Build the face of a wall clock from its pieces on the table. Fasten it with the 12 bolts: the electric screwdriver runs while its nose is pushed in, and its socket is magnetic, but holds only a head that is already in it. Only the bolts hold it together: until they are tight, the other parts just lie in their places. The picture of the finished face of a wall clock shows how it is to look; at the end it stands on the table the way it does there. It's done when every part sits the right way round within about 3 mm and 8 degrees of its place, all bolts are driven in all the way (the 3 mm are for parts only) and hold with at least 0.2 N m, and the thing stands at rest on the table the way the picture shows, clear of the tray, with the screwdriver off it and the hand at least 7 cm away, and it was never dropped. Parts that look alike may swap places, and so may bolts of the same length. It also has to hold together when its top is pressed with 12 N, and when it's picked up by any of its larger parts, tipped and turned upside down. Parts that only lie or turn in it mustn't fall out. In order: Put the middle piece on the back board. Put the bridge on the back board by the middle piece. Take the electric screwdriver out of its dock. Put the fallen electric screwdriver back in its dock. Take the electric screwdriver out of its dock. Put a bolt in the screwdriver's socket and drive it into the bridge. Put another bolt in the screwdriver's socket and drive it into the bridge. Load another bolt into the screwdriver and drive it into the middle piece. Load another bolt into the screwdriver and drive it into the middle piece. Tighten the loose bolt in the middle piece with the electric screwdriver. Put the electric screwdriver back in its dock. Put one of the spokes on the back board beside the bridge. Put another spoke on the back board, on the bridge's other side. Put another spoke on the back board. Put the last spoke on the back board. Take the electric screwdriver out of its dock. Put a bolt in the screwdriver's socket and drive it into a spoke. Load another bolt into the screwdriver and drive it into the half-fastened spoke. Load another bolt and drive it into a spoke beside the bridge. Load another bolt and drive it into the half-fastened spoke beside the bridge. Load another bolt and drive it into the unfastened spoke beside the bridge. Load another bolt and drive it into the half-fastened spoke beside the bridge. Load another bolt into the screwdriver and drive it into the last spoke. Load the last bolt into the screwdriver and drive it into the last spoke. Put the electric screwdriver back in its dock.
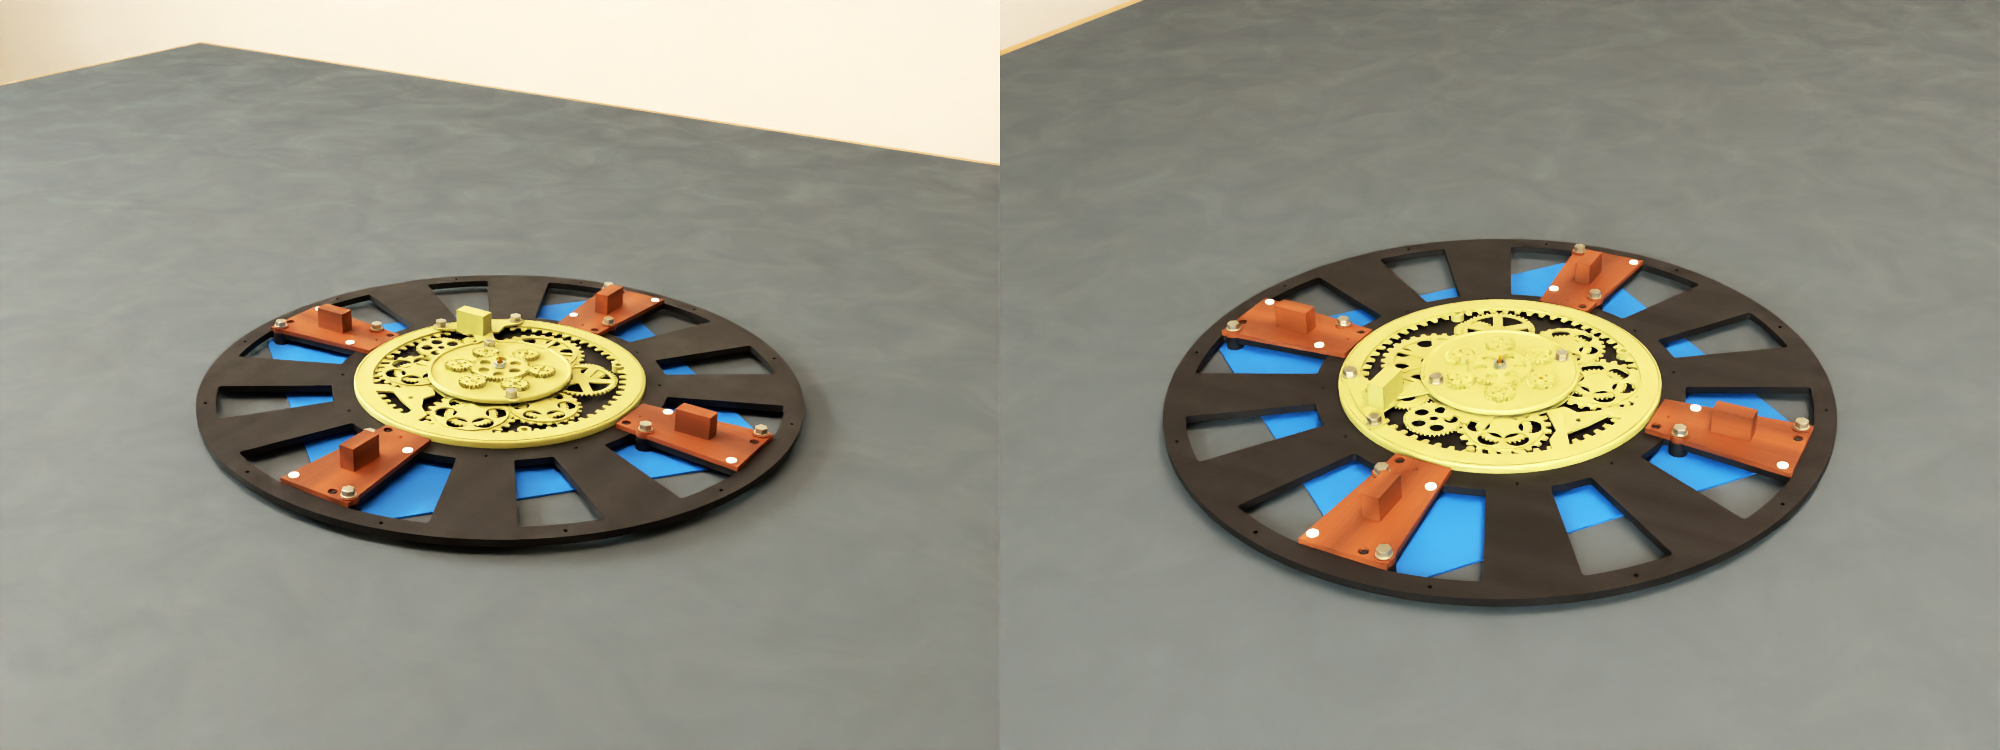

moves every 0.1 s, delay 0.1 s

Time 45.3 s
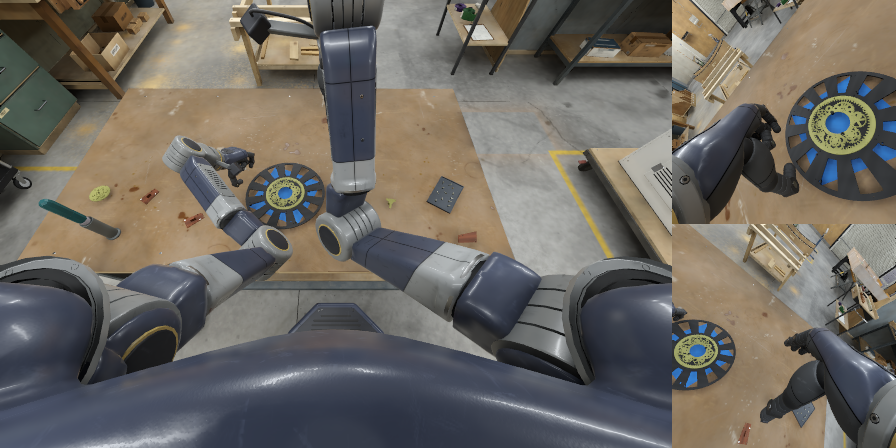C564 R498575352500600500500500600096t515488623i521606624m504606625r487607622l472604602e507592292 L425651370500600502465502406033t515486609i515420610m506457574r490460566l479461560e464615289 E500564

B502546501
B502550501
B502554500
B502557500
B502559500
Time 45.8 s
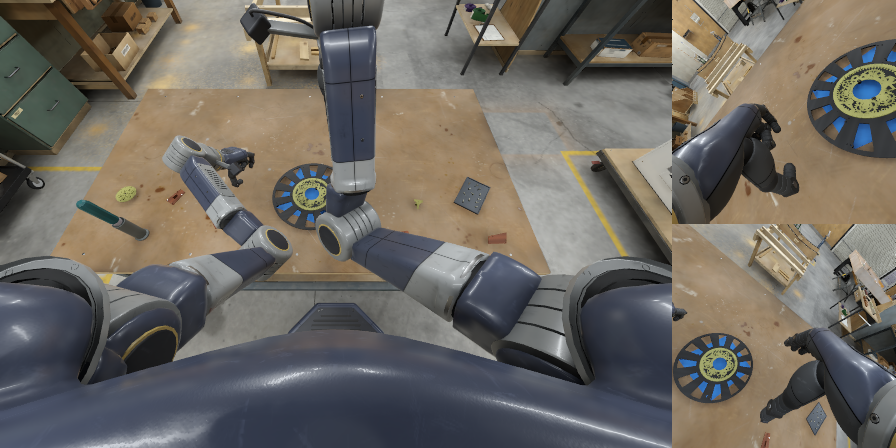C564 R499575352500600500500500600096t515488623i521606624m504606625r487607622l472604602e509592292 L425651370500600502465502406033t515486609i515420610m506457574r490460566l479461560e465615289 E500564

B502561500
B502564500
B502566501
B502566501
B502566500
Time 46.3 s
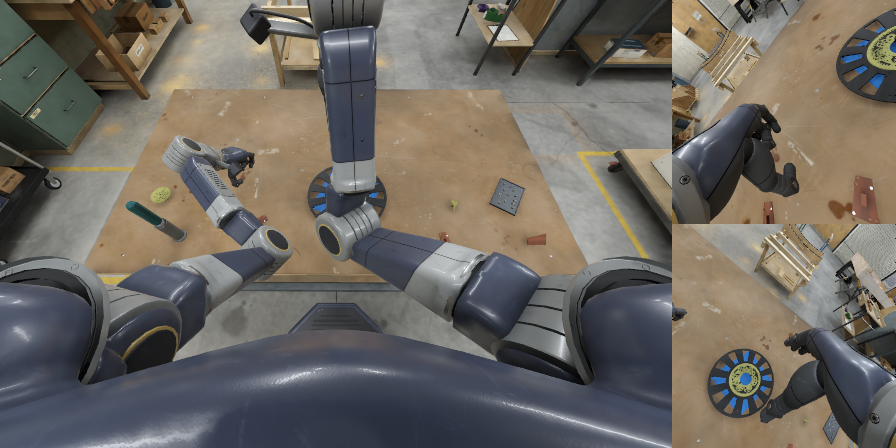C564 R499575352500600500500500600096t515488623i521606624m504606625r487607622l472604602e509592292 L425651370500600502465502406033t515486609i515420610m506457574r490460566l479461560e466615289 E500564

B502567500
B503567500
B503565500
B502564500
B502562501
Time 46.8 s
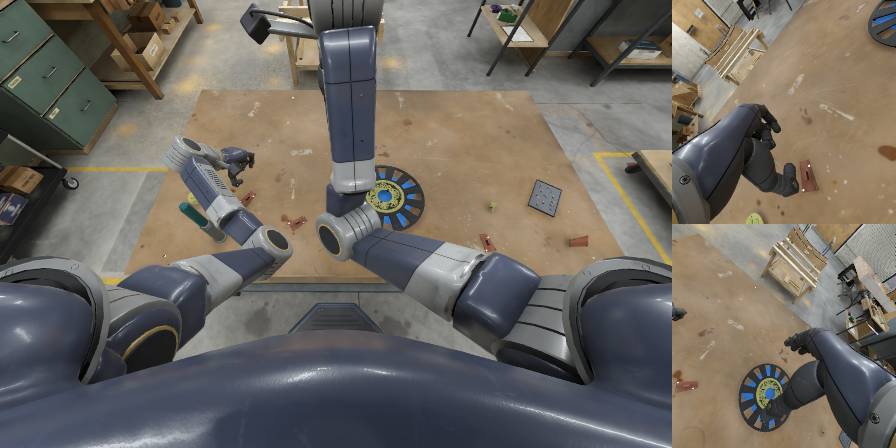C564 R499575352500600500500500600096t515488623i521606624m504606625r487607622l472604602e510592292 L426651370500600502465502406033t515486609i515420610m506457574r490460566l479461560e466615289 E500564

B502560501
B502557500
B502555500
B502551500
B501547500
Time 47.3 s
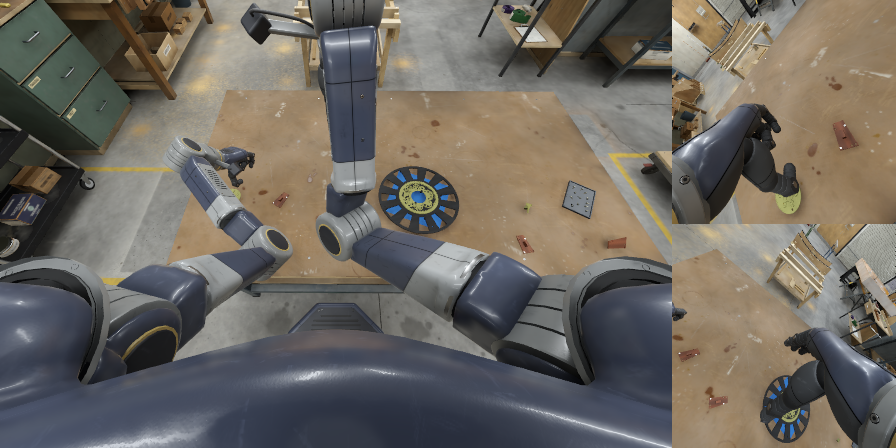C564 R499575352500600500500500600096t515488623i521606624m504606625r487607622l472604602e509592292 L426651370500600502465502406033t515486609i515420610m506457574r490460566l479461560e465615289 E500564

B501543500
B501539500
B501534500
B501528500
B501523500
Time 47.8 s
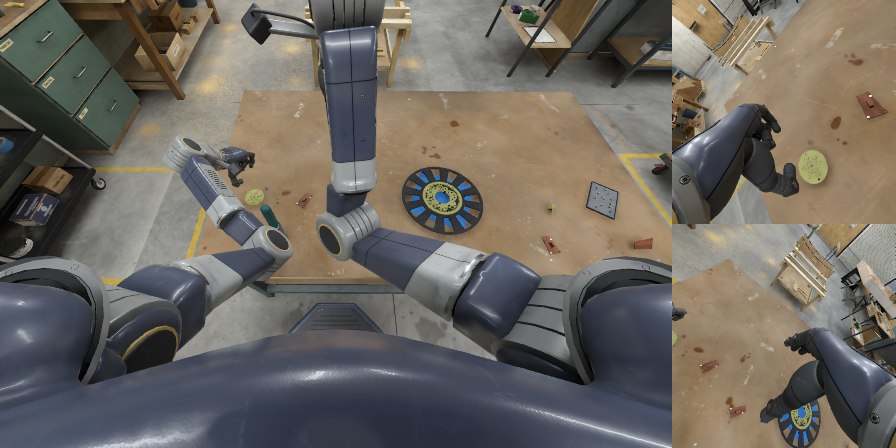C564 R499575352500600500500500600096t515488623i521606624m504606625r487607622l472604602e507592293 L426651370500600502465502406033t515486609i515420610m506457574r490460566l479461560e463615289 E500564

B501518500
B501513500
B500507500
hold
hold
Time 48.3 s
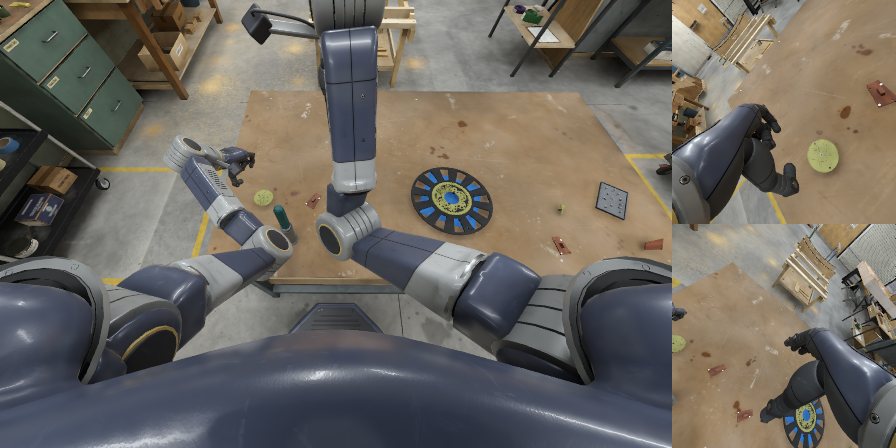C564 R499575352500600500500500600096t515488623i521606624m504606625r487607622l472604602e507592292 L426651370500600502465502406033t515486609i515420610m506457574r490460566l479461560e463615289 E500564

hold
hold
hold
hold
hold
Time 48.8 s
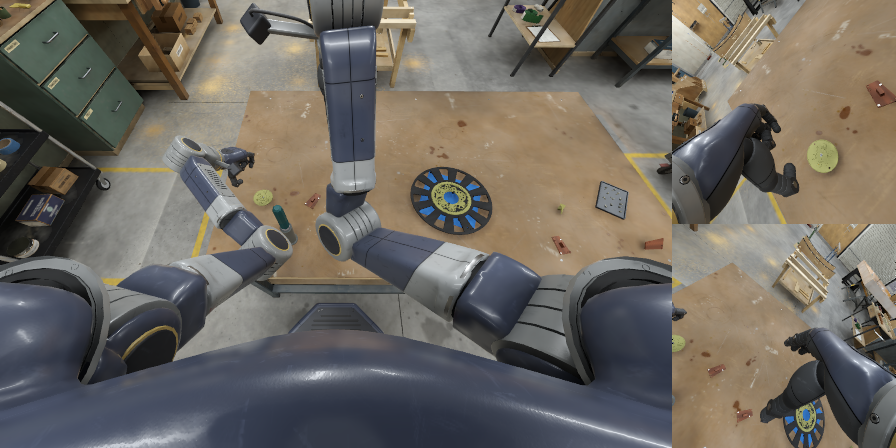C564 R499575352500600500500500600096t515488623i521606624m504606625r487607622l472604602e506592292 L425651370500600502465502406033t515486609i515420610m506457574r490460566l479461560e462615289 E500564

hold
hold
hold
hold
L500495499
L499492498
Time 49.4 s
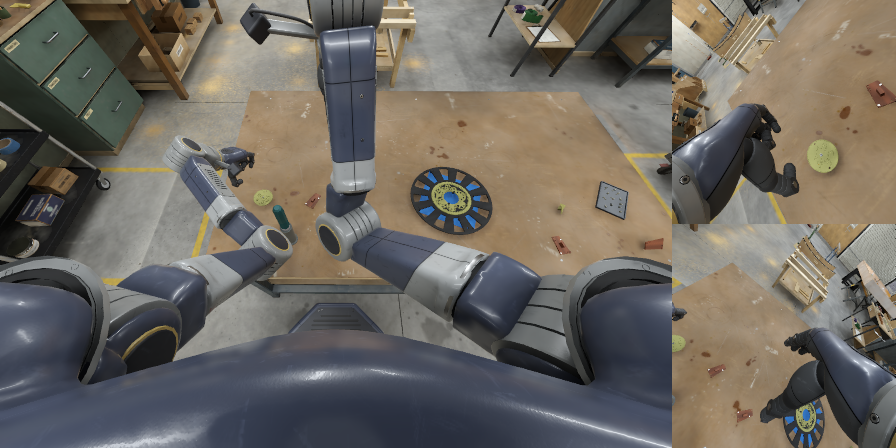C564 R499575352500600500500500600096t515488623i521606624m504606625r487607622l472604602e506592292 L425651370500600502465502406033t515486609i515420610m506457574r490460566l479461560e462615289 E500564

L498504498
L498522499
L499535499
L499539499
L500538498500500500500
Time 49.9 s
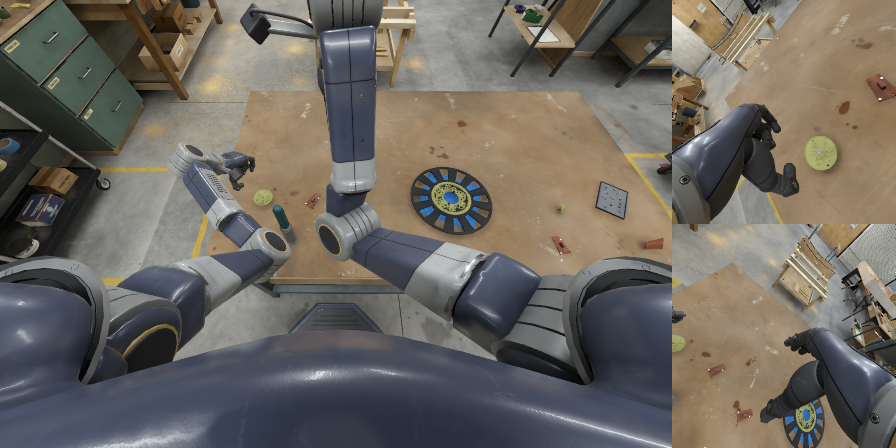C564 R499575352500600500500500600096t515488623i521606624m504606625r487607622l472604602e506592292 L424658370500600502465502406033t515486609i515420610m506457574r490460566l479461560e461617288 E500564

L500534498
L501525499
L501515499e500499502
L501506499
L501501499
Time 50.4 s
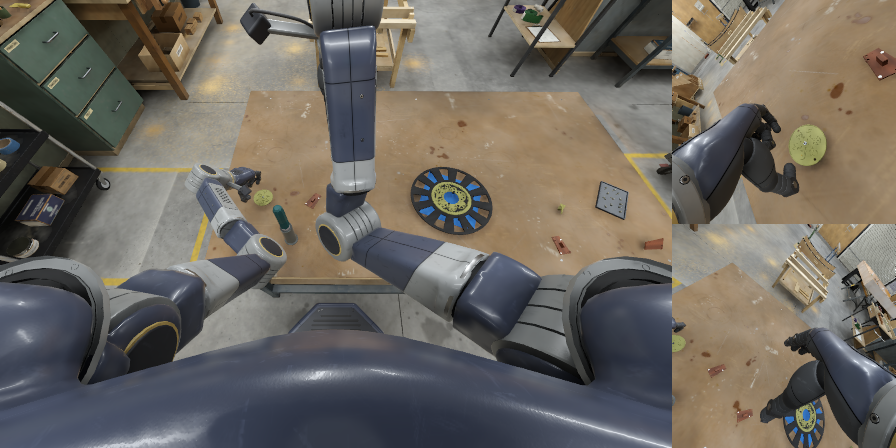C564 R499575352500600500500500600096t515488623i521606624m504606625r487607622l472604602e506592292 L424675370501600502465502406033t515486609i515420610m506457574r490460566l479461560e459618286 E500564

hold
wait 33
L501500499
L503502500500501500500
L505506500
L508510500501502500500
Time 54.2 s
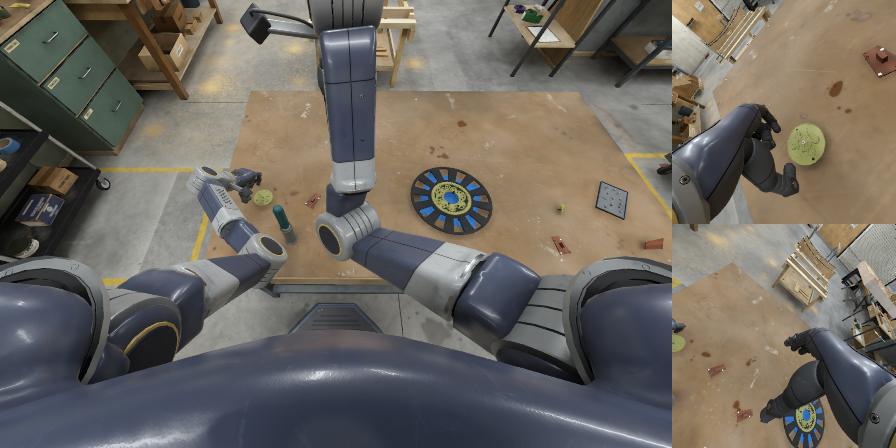C564 R499575352500600500500500600096t515488623i521606624m504606625r487607622l472604602e506592292 L425676370501600502464502407033t515486609i515420610m506457574r490460566l479461560e459618286 E500564

L510514499501503500500
L511516499501503500500
L508515499
L505511499501501500500
L502506499
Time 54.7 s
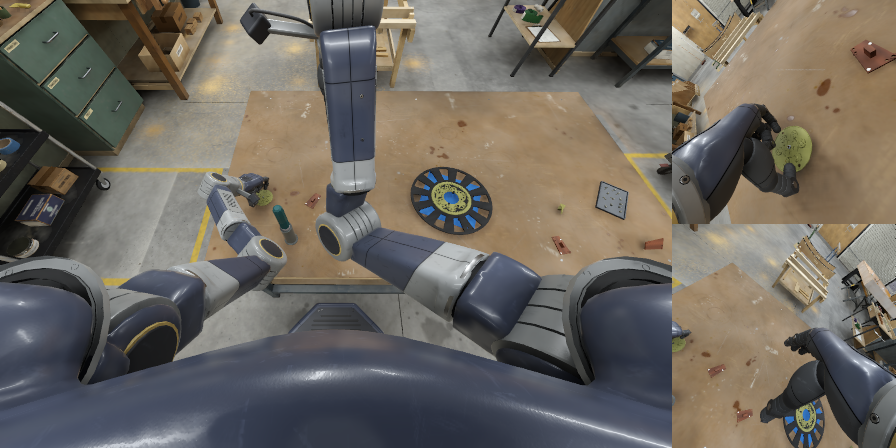C564 R499575352500600500500500600096t515488623i521606624m504606625r487607622l472604602e506592292 L429684370501600503460503408033t515486609i515420610m506457574r490460566l479461560e459619285 E500564

L501503500
hold
L501501499
hold
hold
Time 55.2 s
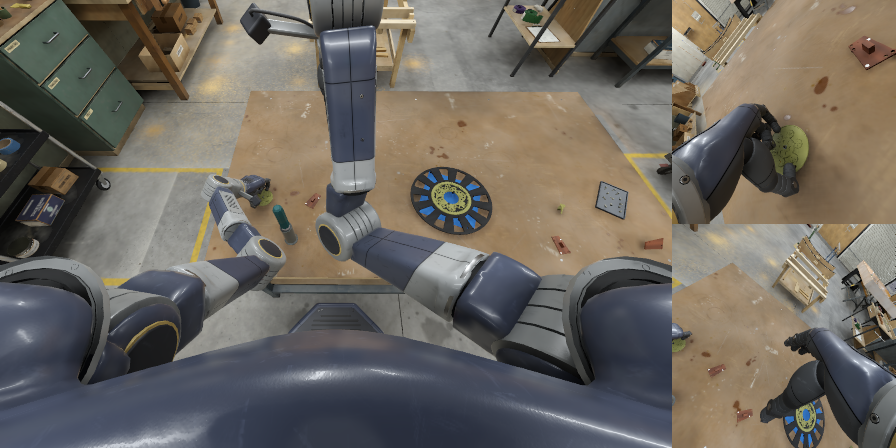C564 R499575352500600500500500600096t515488623i521606624m504606625r487607622l472604602e506592293 L429685371501600503460503408033t515486609i515420610m506457574r490460566l479461560e458619285 E500564

Lt500501501i500500501
hold
hold
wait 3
Lt501501501
hold
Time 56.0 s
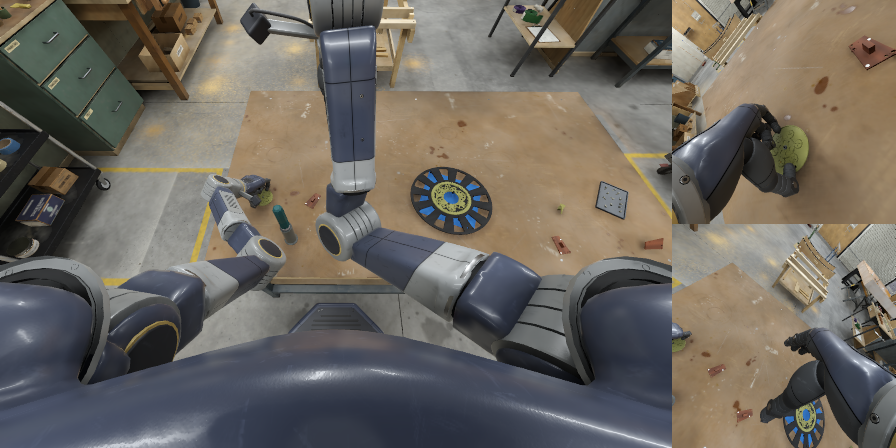C564 R499575352500600500500500600096t515488623i521606624m504606625r487607622l472604602e506592293 L429685371501600503460503408033t515486609i515420611m506457574r490460566l479461560e458619285 E500564

Li500500499
hold
hold
Lt500501501i500499500
hold
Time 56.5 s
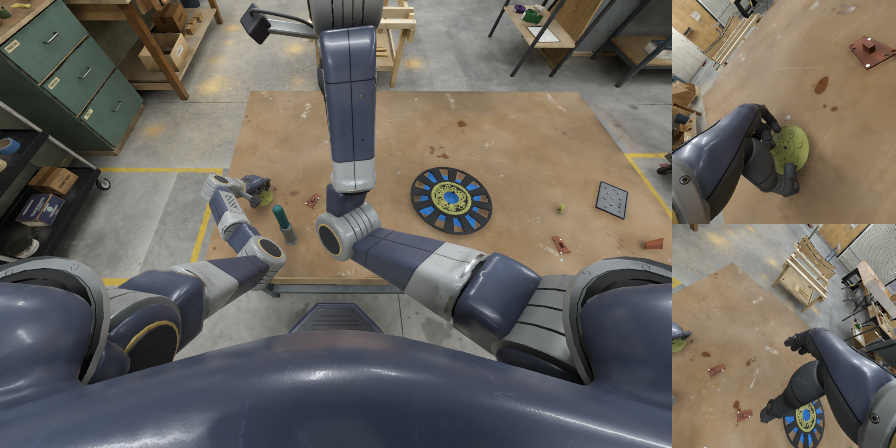C564 R499575352500600500500500600096t515488623i521606624m504606625r487607622l472604602e506592293 L429685371501600503460503408033t515486609i515420610m506457574r490460566l479461560e458619285 E500564

hold
L500499498
L500498498
L501498498i500500501
L502499498500501500500
L501500498i500501500
L501502499
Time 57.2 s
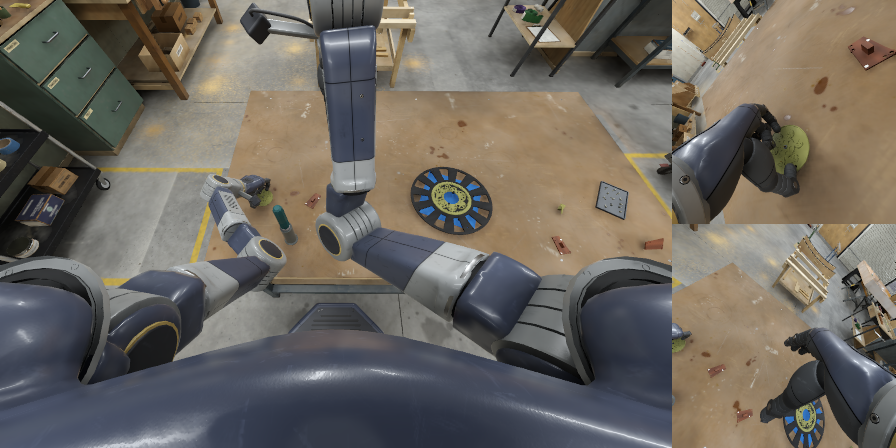C564 R499575352500600500500500600096t515488623i521606624m504606625r487607622l472604602e506592292 L429685370501600503459503409034t515487610i515419610m506457574r490460566l479461560e458619285 E500564

L501503499
L501503499
hold
hold
Lt501497498
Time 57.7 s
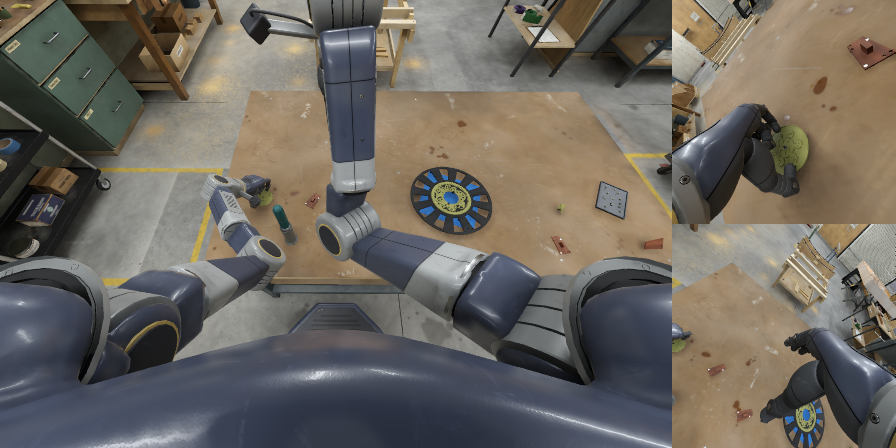C564 R499575352500600500500500600096t515488623i521606624m504606625r487607622l472604602e506592293 L429685371501600503459503409034t515487609i515420610m506457574r490460566l479461560e458619285 E500564

Lt502489497
Lt500497500i500503500m500500499l500500499
Lt499499501i500505499m500500497r500500497l500500497
Ll501500497
Lt500499500i501504499m500500497r500500497
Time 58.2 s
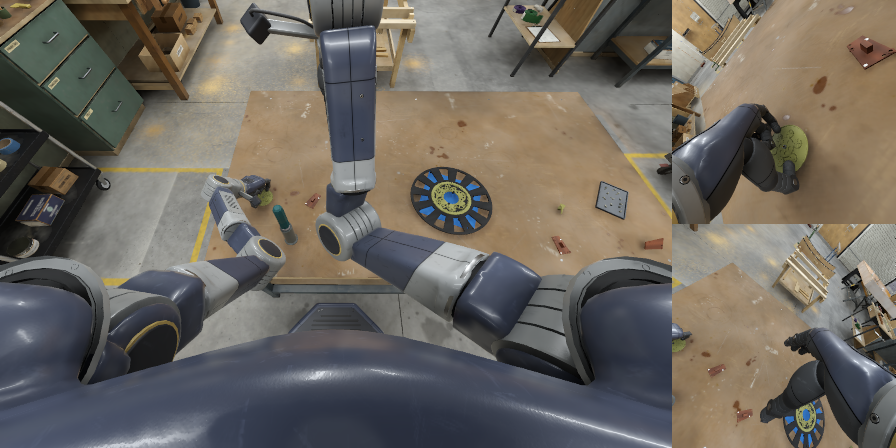C564 R499575352500600500500500600096t515488623i521606624m504606625r487607622l472604602e506592293 L429686371501600503459503409028t516483608i516423609m506457572r490460564l478461558e458619285 E500564

Lt500499500m500500497r500500497l501499498
Lm500500497l500499498
Li500501499m500500497r500499498
Lt500497499i500502498r500499498l500499498
Lm500499498
Lt501495499i501504499r500499499
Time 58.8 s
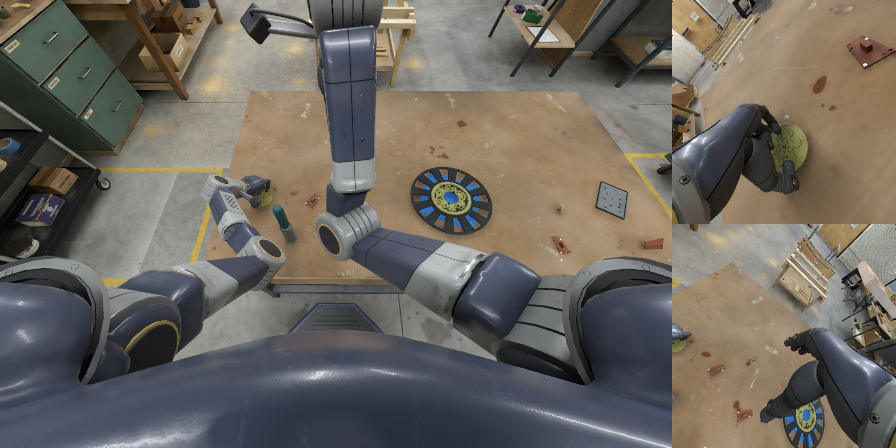C564 R499575352500600500500500600096t515488623i521606624m504606625r487607622l472604602e506592293 L429686371501600503459503409028t516483607i516423608m506456567r490459559l479459553e458619285 E500564

Lt500495499
hold
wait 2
R502500499
R505502498 L501499499
R511506498500501500500e500505496 L501496499
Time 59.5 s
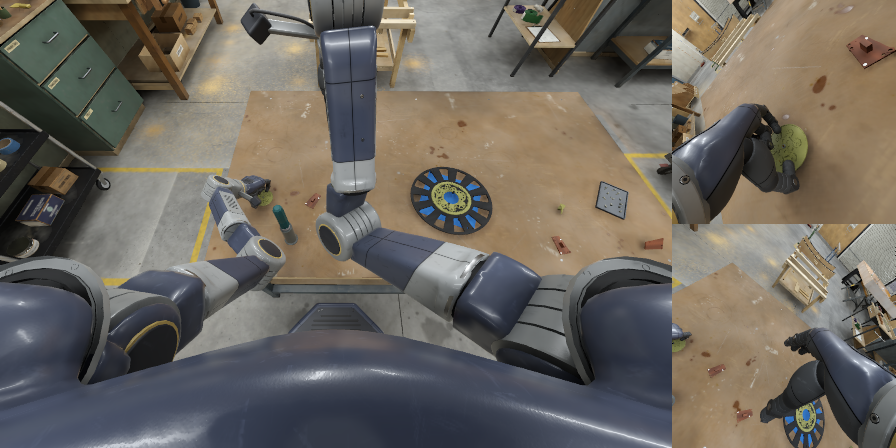C564 R499575352500600500500500600096t515488623i521606624m504606625r487607622l472604602e506592293 L429686371501600503459503409028t516483607i516423608m506456566r490459559l479459553e458619285 E500564

R520511497e497507490 L501492500
R527515495500501500500e495509486 L501485500
R532518494500502500500e496511486 L502475499
R535520495500503500500e497510486 L503465499
R537521496500503500500e497508487 L506458499500501500500
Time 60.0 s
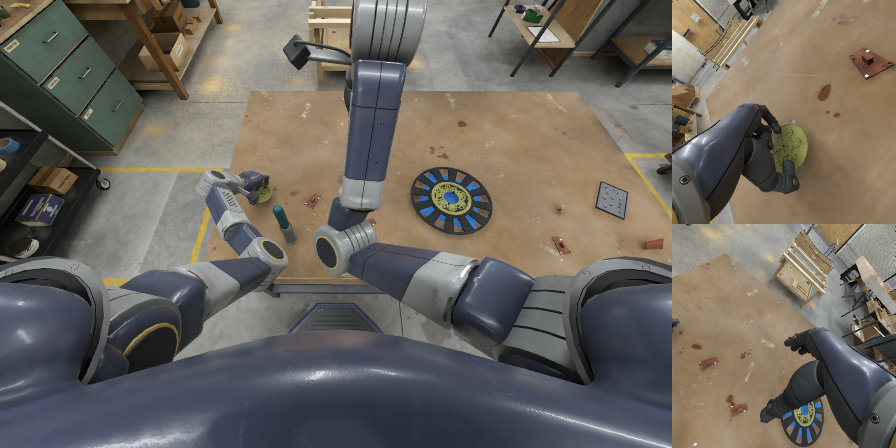C564 R512583351500600500503500600096t515488623i521606624m504606625r487607622l472604602e505596287 L430678370501600503459503409028t516483607i516423608m506456566r490459559l479459553e459619284 E500564

R536521496e496506488 L508454500
R535521495500502499500e500508492 L509453499500501500500
R535520495500503499500 L510452499500502500500
R536521496501503500500 L511452499e508490513
R536521496500502500500 L511452500499502500500
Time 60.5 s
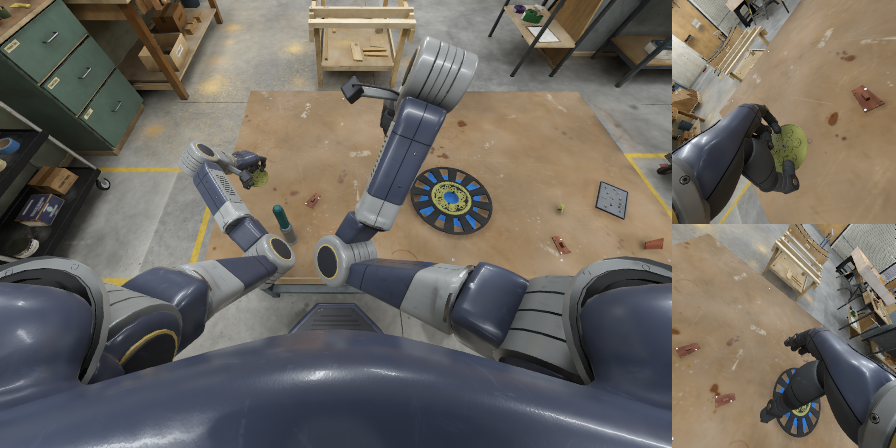C564 R531595349500600500508500600096t515488623i521606624m504606625r487607622l472604602e505601282 L434653371500600504457504410028t516482607i516423608m506456566r490459559l479459553e463618286 E500564

R536521496500502500500 L511453499
R535521496500502500500 L511453499499501500500
R535520495500503500500e513510499 L516455499500502499500
R535519495 L523461500500503499500
R535520495500502500500 L534474500499506500500t501496499
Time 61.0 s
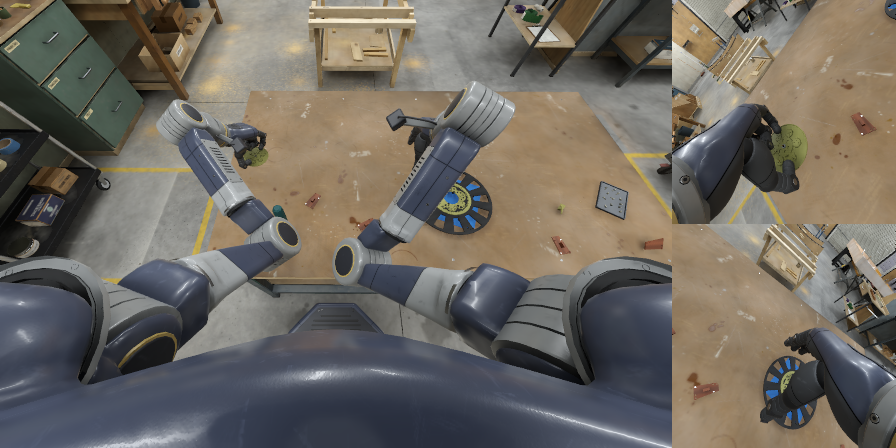C564 R550607347499600500512500599096t515488623i521606624m504606625r487607622l472604602e513609282 L441628371501600504454504411028t516482607i516423608m506456566r490459559l479459553e467612293 E500564

R535521495500503500500 L543487500499508500500e516495500
R535521496 L547498500499508500500
R534520496501502500500 L545507499499507500500t500496499
R531518496501502500500e511505500 L540517499500506500500
R525515496500502499500 L533521499500505499500
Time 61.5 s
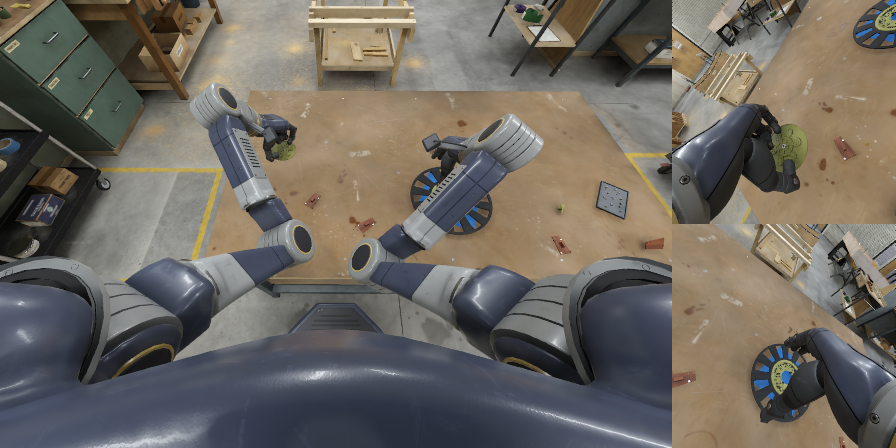C564 R568618345499600500516500599096t515488623i521606624m504606625r487607622l472604602e521614282 L464625371501600502443502418028t517482607i516423608m506456566r490459559l479459553e474610291 E500564

R516510497 L521517499500504499500
R509506498500501500500 L511510499
R504502499 L504504499
L501501499t499496499
hold
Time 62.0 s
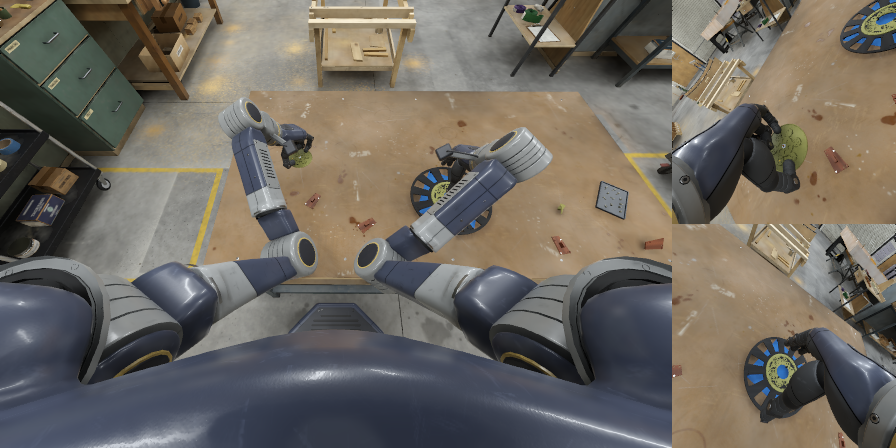C564 R575623345499600500517500598096t515488623i521606624m504606625r487607622l472604602e524615282 L472632371501600501439502421028t517482607i516423608m506456566r490459559l479459553e476613286 E500564

hold
hold
B500496500
B500490500
B500482500
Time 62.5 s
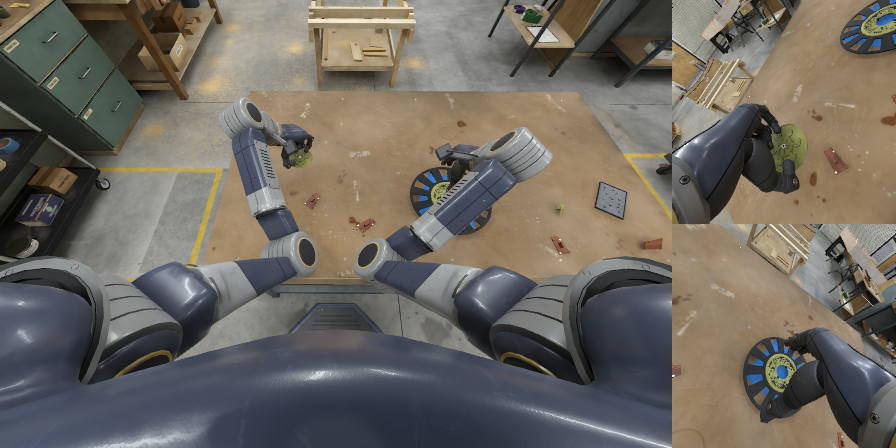C564 R576622345500600500517500598096t515488623i521606624m504606625r487607622l472604602e525615282 L473632371502600501439502421028t516482607i516423608m506456566r490459559l479459553e477613286 E500564

B500475500
B500468500
B500462500
B500456500
B500451501
